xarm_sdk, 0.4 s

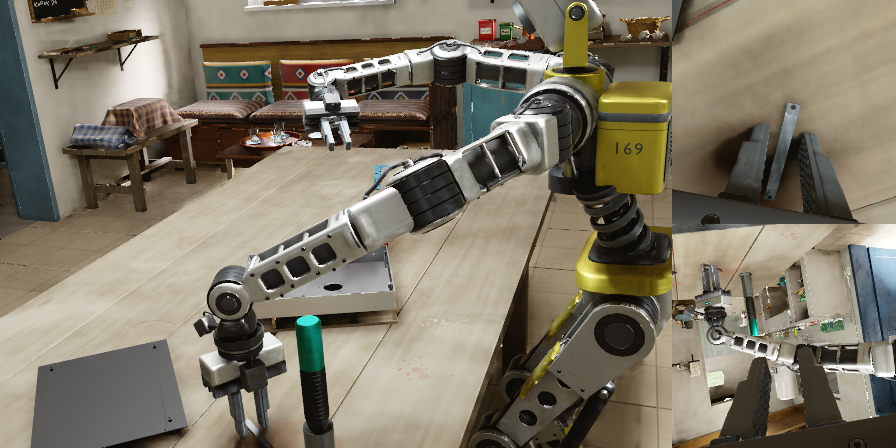R 466 107 294, -54 75 -38, -80 -60 -6, 22. L 368 633 17, -1 0 -100, -53 -85 1, 24. Base. Camera -192 1366 647, 45 -83 -34, -89 -45 -7
right.set_servo_cartesian([465.9, 106.6, 293.9, -171.6, 67.5, -45.1])
right.set_gripper_position(171)
left.set_servo_cartesian([368.0, 632.8, 16.5, 179.5, 0.3, -31.9])
left.set_gripper_position(186)
base.move(0.0, 0.0, 0.0)

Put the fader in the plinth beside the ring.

right.set_servo_cartesian([465.6, 106.3, 294.1, -171.6, 67.5, -45.1])
left.set_servo_cartesian([367.8, 631.9, 12.8, 179.5, 0.3, -32.0])
